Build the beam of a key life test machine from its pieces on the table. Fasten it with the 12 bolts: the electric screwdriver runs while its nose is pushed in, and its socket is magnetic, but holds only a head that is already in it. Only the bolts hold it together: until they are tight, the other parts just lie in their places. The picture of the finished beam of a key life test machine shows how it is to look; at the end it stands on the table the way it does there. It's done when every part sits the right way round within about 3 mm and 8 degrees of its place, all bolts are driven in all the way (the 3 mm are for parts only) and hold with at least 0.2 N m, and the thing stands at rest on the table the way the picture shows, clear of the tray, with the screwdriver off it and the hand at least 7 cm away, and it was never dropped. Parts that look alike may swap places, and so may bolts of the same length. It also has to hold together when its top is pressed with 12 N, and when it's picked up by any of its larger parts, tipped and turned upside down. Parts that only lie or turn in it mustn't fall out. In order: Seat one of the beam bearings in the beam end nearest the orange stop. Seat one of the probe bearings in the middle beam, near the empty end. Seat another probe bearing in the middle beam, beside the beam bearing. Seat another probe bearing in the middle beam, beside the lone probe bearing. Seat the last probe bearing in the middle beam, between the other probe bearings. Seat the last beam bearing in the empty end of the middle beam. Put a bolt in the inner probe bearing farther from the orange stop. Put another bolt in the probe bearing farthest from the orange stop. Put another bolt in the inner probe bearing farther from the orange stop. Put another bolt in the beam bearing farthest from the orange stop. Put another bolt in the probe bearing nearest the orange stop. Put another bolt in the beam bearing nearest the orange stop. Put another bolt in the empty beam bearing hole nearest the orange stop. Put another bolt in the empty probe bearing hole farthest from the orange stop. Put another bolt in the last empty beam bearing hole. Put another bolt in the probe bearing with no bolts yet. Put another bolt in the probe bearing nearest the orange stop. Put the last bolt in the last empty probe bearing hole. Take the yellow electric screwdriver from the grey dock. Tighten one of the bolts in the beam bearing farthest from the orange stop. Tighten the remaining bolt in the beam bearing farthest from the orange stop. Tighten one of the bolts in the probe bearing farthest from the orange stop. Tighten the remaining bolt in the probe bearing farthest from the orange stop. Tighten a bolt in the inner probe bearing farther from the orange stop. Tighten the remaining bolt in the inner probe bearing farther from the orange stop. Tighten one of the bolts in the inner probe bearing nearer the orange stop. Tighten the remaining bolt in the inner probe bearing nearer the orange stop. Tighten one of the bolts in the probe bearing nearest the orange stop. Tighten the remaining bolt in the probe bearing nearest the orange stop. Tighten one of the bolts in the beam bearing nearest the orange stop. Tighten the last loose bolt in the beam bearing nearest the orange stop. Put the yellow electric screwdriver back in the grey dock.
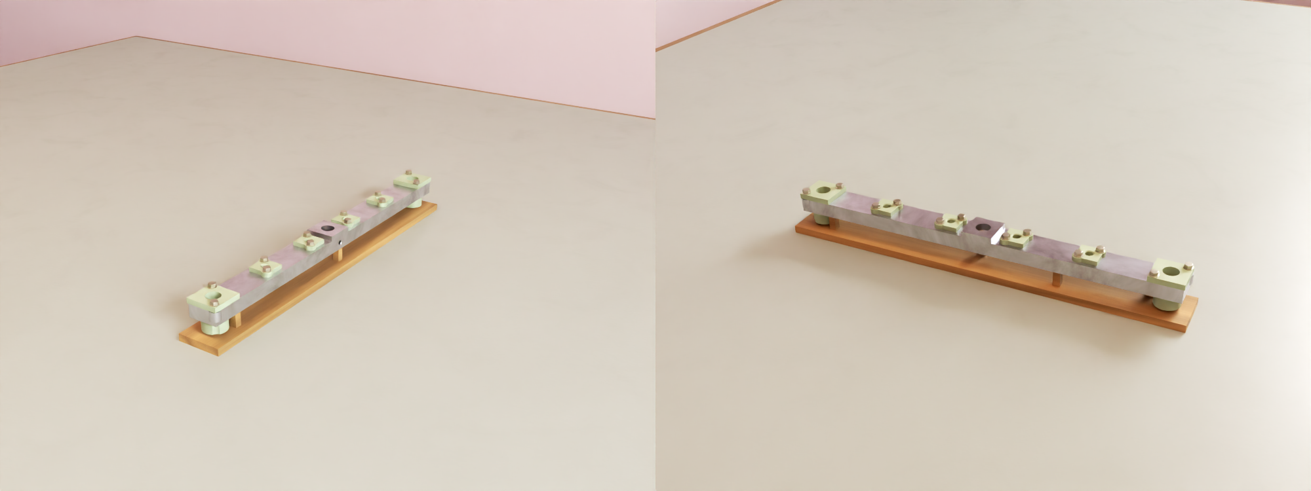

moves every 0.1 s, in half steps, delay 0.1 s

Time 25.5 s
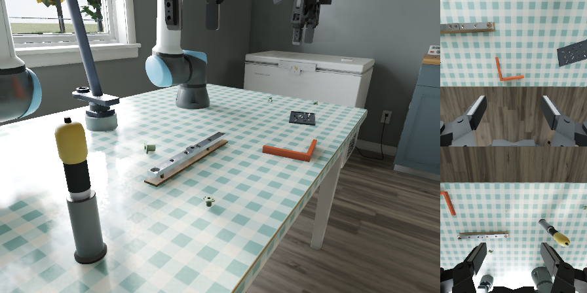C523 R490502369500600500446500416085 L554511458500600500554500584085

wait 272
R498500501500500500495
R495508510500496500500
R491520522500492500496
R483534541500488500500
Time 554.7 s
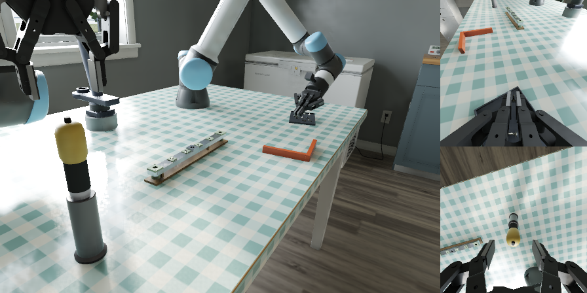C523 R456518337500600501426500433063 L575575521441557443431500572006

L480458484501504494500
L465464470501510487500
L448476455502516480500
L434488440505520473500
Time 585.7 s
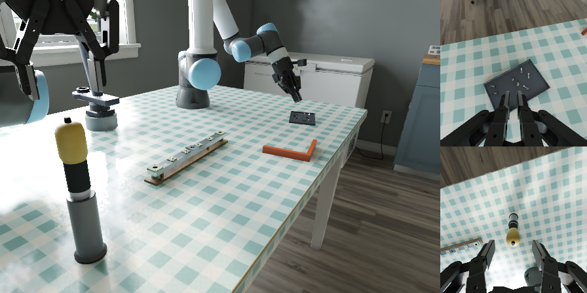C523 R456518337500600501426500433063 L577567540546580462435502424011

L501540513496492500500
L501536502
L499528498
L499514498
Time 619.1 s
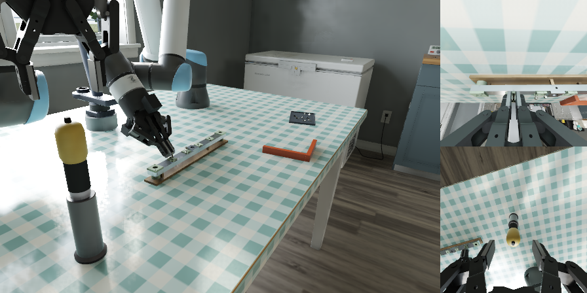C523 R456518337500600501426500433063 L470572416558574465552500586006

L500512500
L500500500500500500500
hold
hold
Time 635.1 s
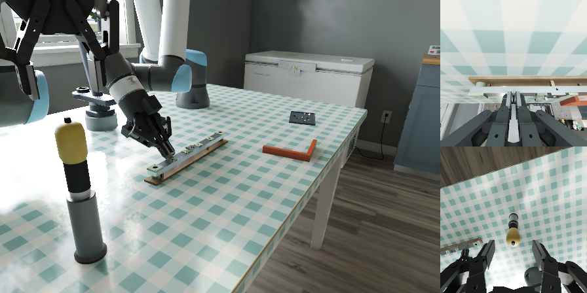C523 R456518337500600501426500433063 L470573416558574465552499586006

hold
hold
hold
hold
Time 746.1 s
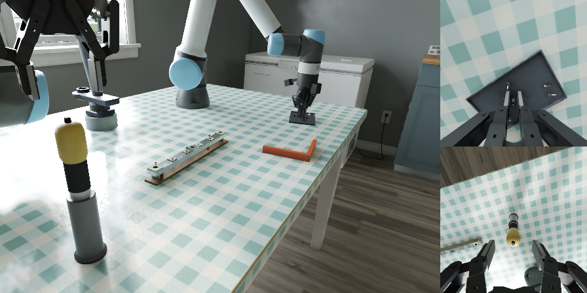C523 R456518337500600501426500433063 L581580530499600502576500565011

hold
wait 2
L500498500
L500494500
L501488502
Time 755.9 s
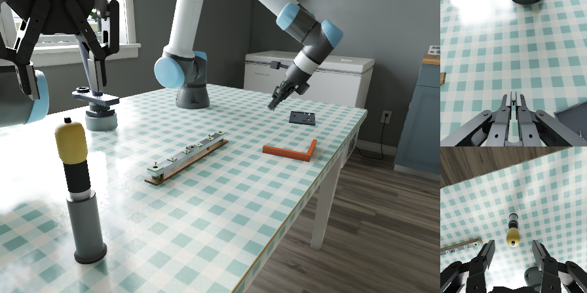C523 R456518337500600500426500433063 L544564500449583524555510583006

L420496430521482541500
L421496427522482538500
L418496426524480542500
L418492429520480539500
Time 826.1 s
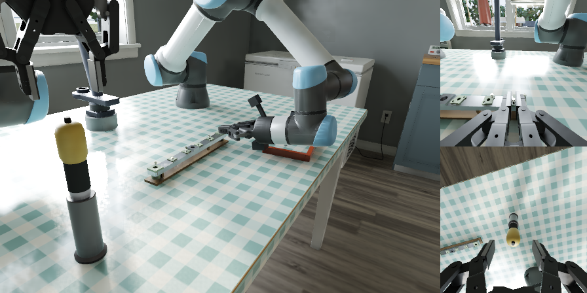C523 R456518337500600501426500433063 L504572456416519551551498586006

hold
hold
hold
hold
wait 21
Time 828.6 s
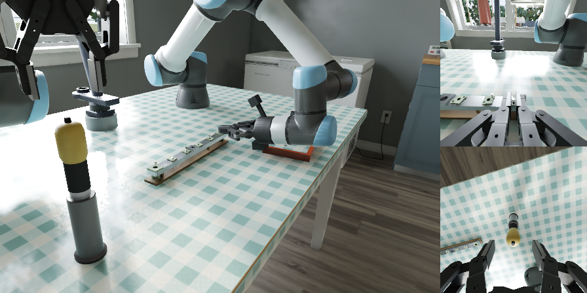C523 R456518337500600501426500433063 L504572456416519551551498586006

hold
hold
hold
hold
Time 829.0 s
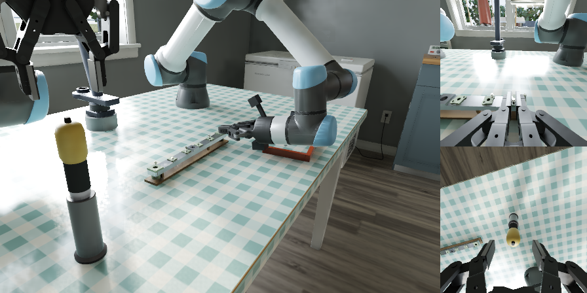C523 R456518337500600501426500433063 L504572456416519551551498586006

hold
hold
hold
hold
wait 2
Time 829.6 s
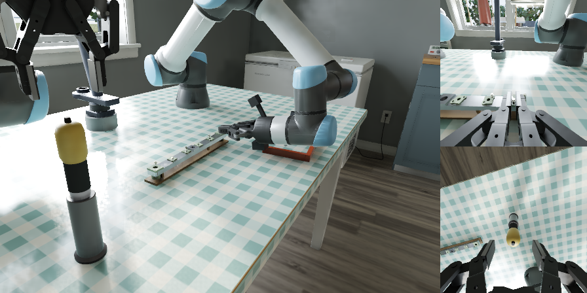C523 R456518337500600501426500433063 L504572456416519551551498586006

hold
hold
hold
hold
hold
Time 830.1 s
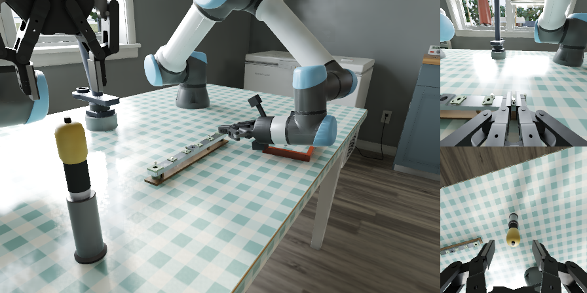C523 R456518337500600501426500433063 L504572456416519551551498586006

hold
hold
hold
hold
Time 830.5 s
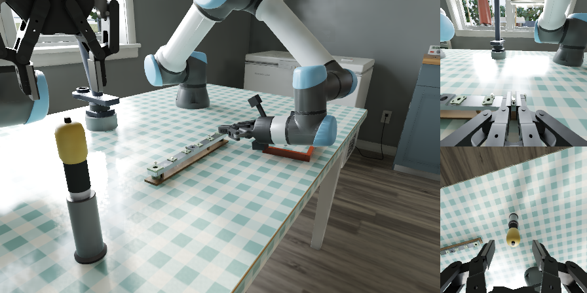C523 R456518337500600501426500433063 L504572456416519551551498586006

hold
hold
hold
hold
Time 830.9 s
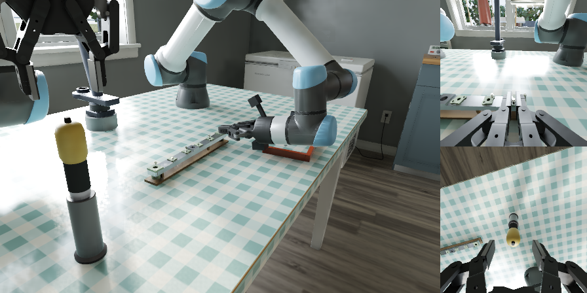C523 R456518337500600501426500433063 L504572456416519551551498586006

hold
hold
hold
hold
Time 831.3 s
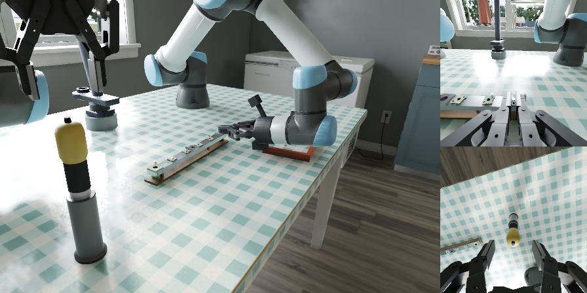C523 R456518337500600501426500433063 L504572456416519551551498586006

hold
hold
hold
hold
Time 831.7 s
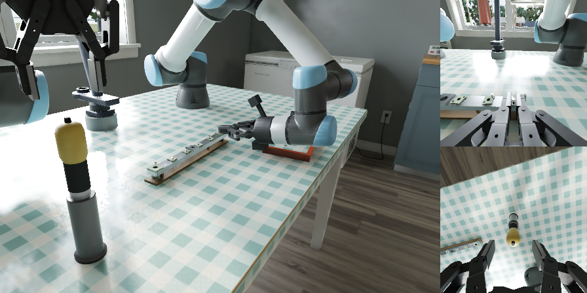C523 R456518337500600501426500433063 L504572456416519551551498586006

hold
hold
hold
hold
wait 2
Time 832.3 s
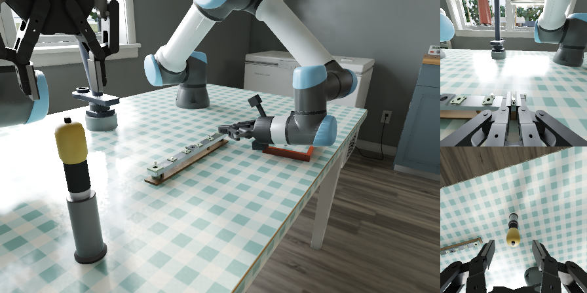C523 R456518337500600501426500433063 L504572456416519551551498586006

hold
hold
hold
hold
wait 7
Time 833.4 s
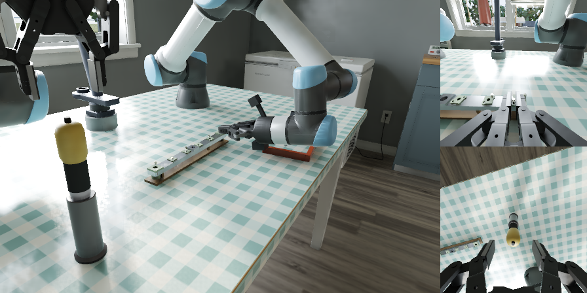C523 R456518337500600501426500433063 L504572456416519551551498586006

hold
hold
hold
hold
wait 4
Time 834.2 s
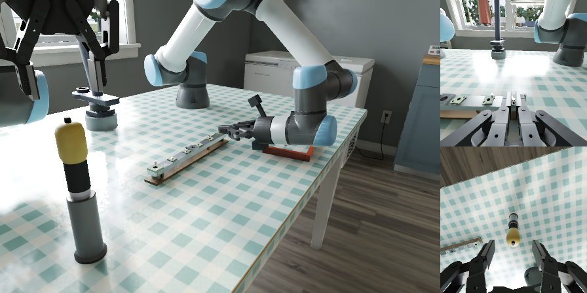C523 R456518337500600501426500433063 L504572456416519551551498586006

hold
hold
hold
hold
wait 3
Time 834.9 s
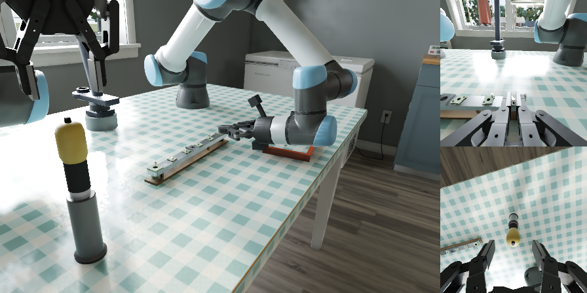C523 R456518337500600501426500433063 L504572456416519551551498586006

hold
hold
hold
hold
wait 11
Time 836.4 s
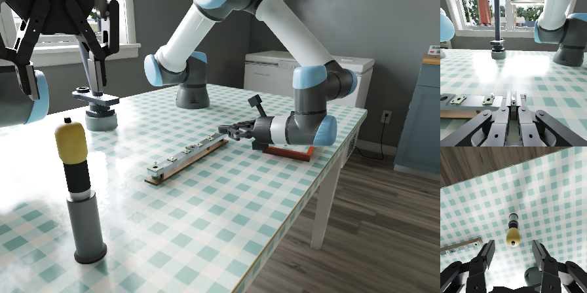C523 R456518337500600501426500433063 L504571456416519551551498586006

hold
hold
hold
hold
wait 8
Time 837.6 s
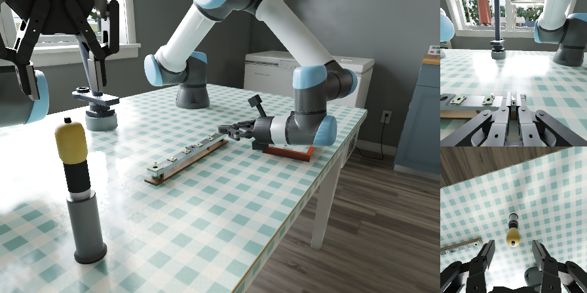C523 R456518337500600501426500433063 L504572456416519551551498586006

hold
hold
hold
hold
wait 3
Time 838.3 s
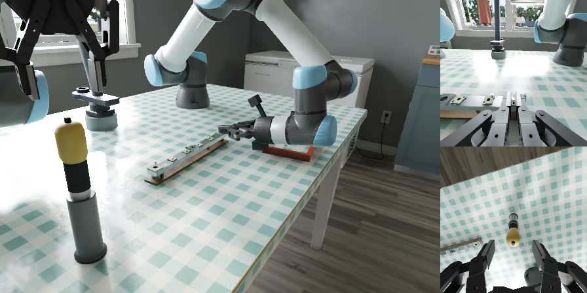C523 R456518337500600501426500433063 L504571456416519551551498586006

hold
hold
hold
hold
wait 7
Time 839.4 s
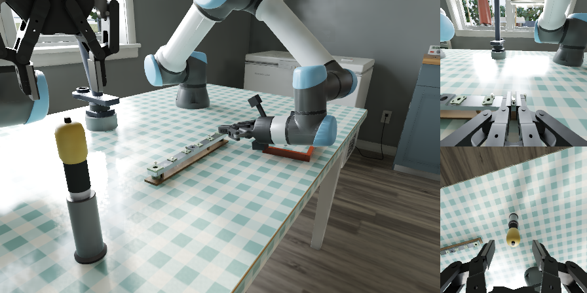C523 R456518337500600501426500433063 L504572456416519551551498586006

hold
hold
hold
hold
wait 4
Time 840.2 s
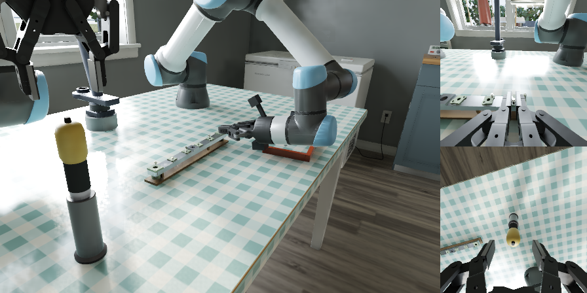C523 R456518337500600501426500433063 L504571456416519551551498586006

hold
hold
hold
hold
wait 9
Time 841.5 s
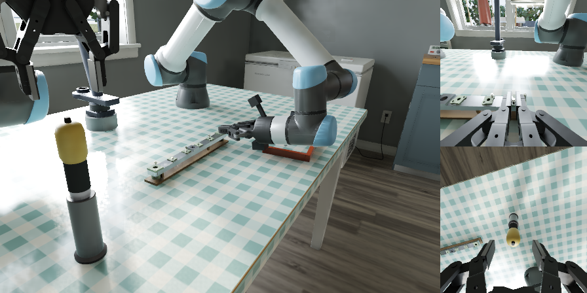C523 R456518337500600501426500433063 L504571456416519551551498586006

hold
hold
hold
hold
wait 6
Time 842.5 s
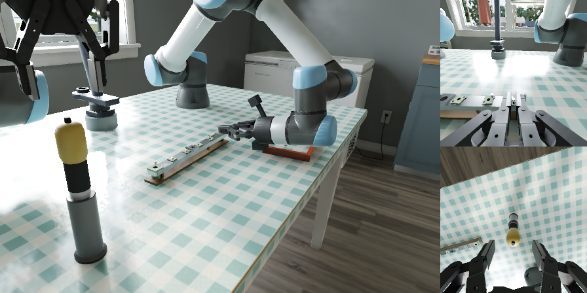C523 R456518337500600501426500433063 L504572456416519551551498586006

hold
hold
hold
hold
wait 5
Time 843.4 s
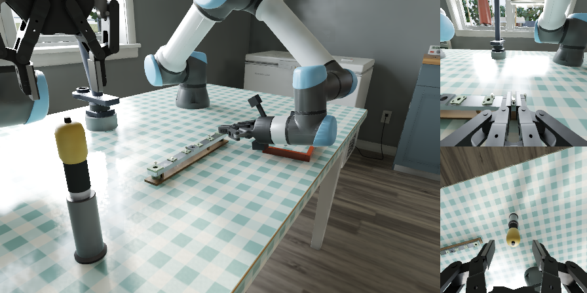C523 R456518337500600501426500433063 L504571456416519551551498586006

hold
hold
hold
hold
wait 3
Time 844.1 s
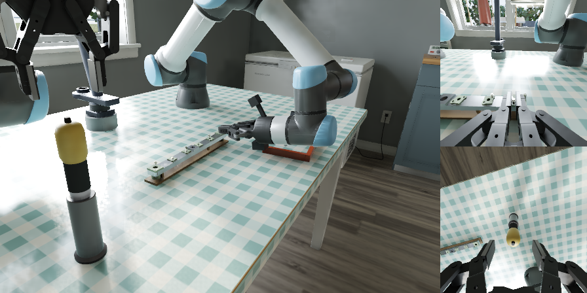C523 R456518337500600501426500433063 L504571456416519551551498586006

hold
hold
hold
hold
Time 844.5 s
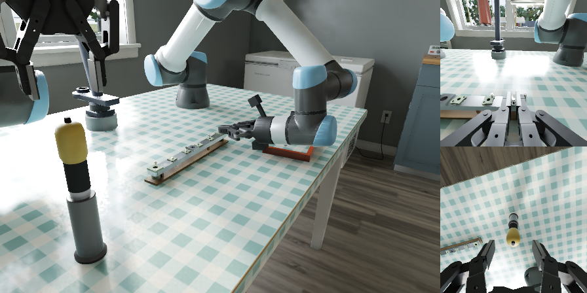C523 R456518337500600501426500433063 L504572456416519551551498586006

hold
hold
hold
hold
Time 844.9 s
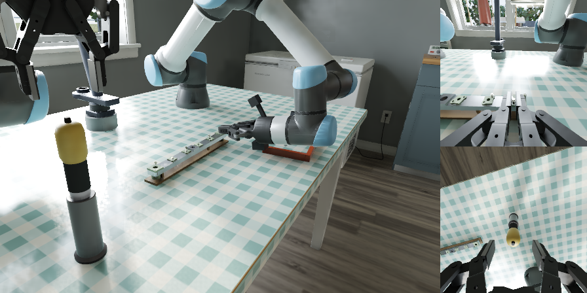C523 R456518337500600501426500433063 L504572456416519551551498586006

hold
hold
hold
hold
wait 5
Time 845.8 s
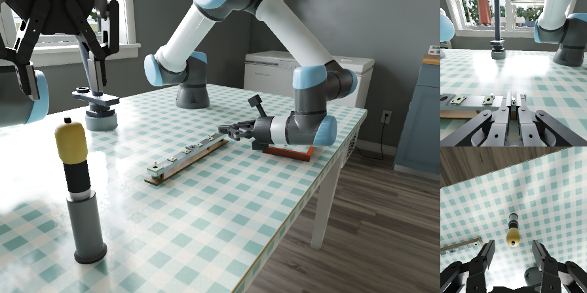C523 R456518337500600501426500433063 L504572456416519551551498586006

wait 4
L501500502
hold
L503500501
hold
L501502502
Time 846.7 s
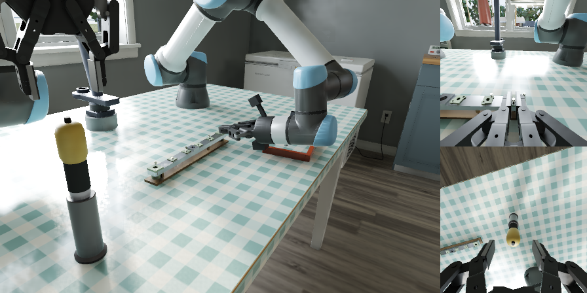C523 R456518337500600501426500433063 L505571457416519551551498586006

L501504502
L500506500
L500500500
hold
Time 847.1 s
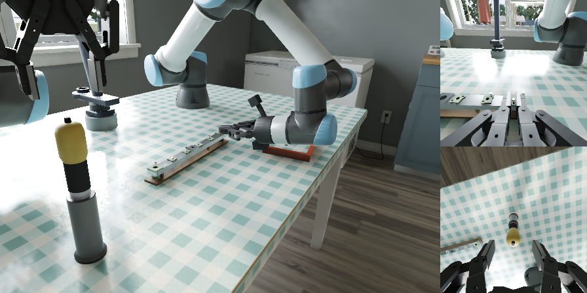C523 R456518337500600501426500433063 L504572457416520551551498586006

hold
hold
hold
hold
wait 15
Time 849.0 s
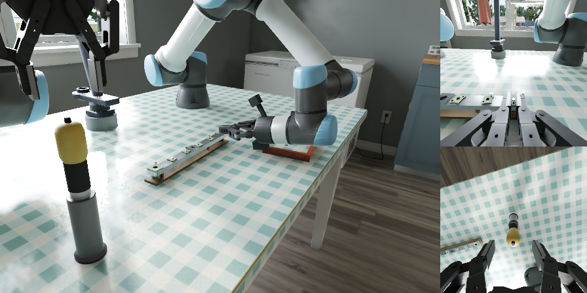C523 R456518337500600501426500433063 L505572457416519551551498586006

hold
hold
hold
hold
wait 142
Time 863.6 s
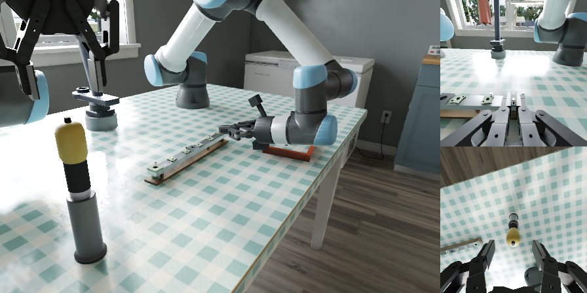C523 R456518337500600501426500433063 L505572457416519551551498586006

hold
hold
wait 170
L500498500501502502500
L500498500501506502500
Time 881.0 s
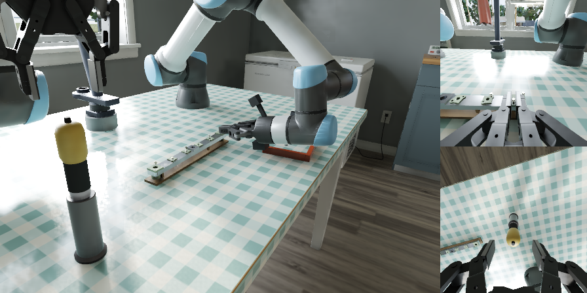C523 R456518337500600501426500433063 L505572457416519551551498586006

L499498498500512500500
L497498499500514500500
L498500501500516500500
L500500500501516502500
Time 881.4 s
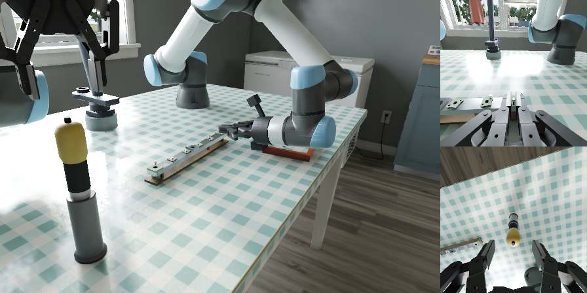C523 R456518337500600501426500433063 L504571456421519558559498581006

L500500500501516502500
L497500499500516500500
L498500501500516500500
L500500500500516500500
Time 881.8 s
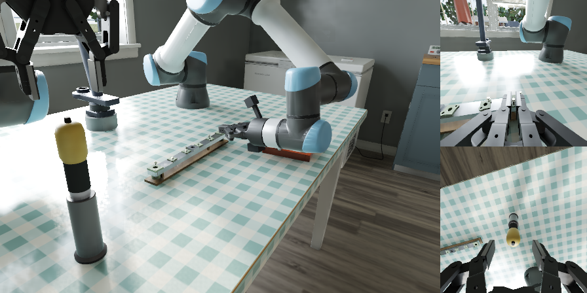C523 R456518337500600501426500433063 L504571456428519567568498573006

L499502498500516500500
L499502498500516500500
L500502500500512500500
L500500500500508500500
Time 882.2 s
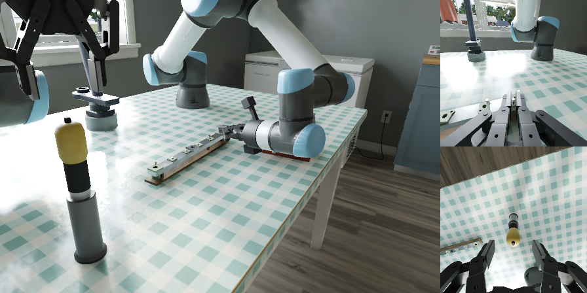C523 R456518337500600501426500433063 L504571456437519575576498565006

hold
hold
hold
hold
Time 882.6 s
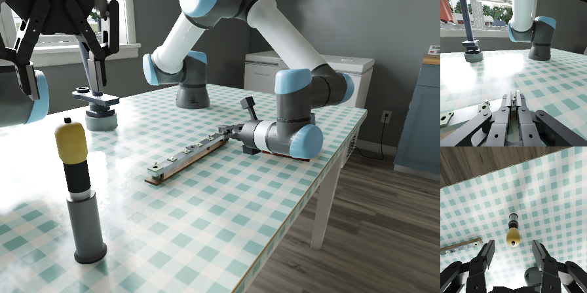C523 R456518337500600501426500433063 L504571456439519577578498563006

hold
hold
hold
hold
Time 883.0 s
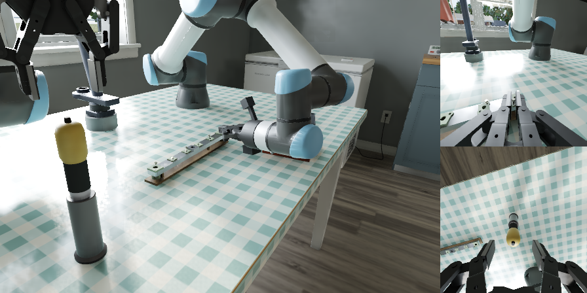C523 R456518337500600501426500433063 L504571456439519577578498563006

hold
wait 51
L497500499
hold
L499502498
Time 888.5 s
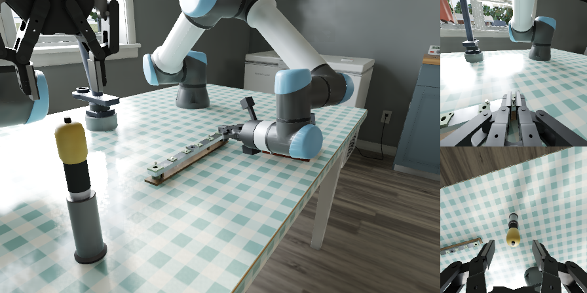C523 R456518337500600501426500433063 L504571456439519577578498563006

L500504500
L500506500
L500506500
L500504500
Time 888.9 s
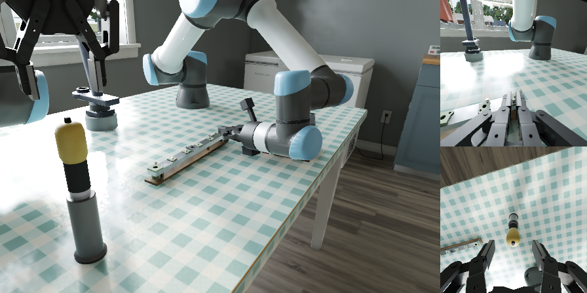C523 R456518337500600501426500433063 L504572456439519577578498563006

L500500500
hold
hold
hold
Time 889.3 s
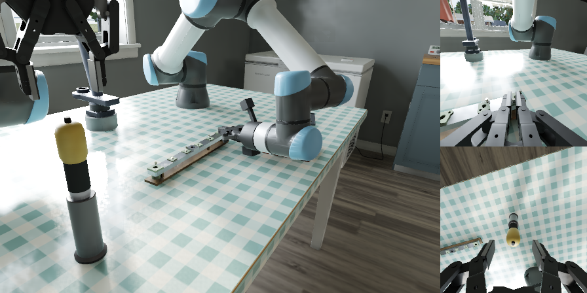C523 R456518337500600501426500433063 L504572456439519577578498563006

hold
hold
hold
hold
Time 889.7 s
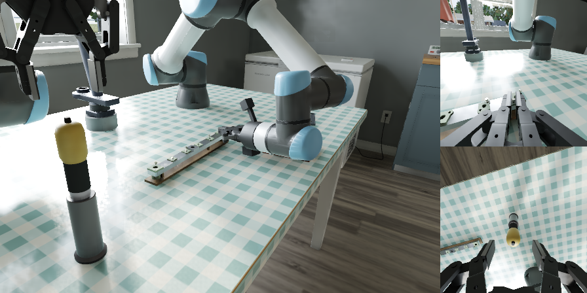C523 R456518337500600501426500433063 L504572456438519577578498563006

hold
hold
hold
hold
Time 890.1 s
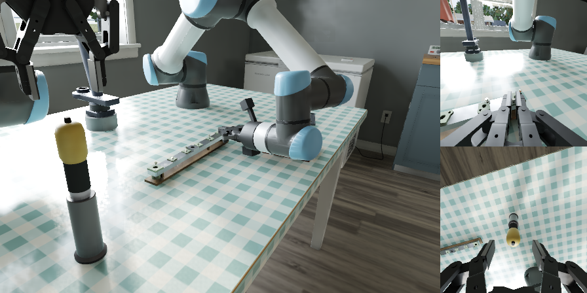C523 R456518337500600501426500433063 L504572456439519577578498563006

hold
hold
hold
hold
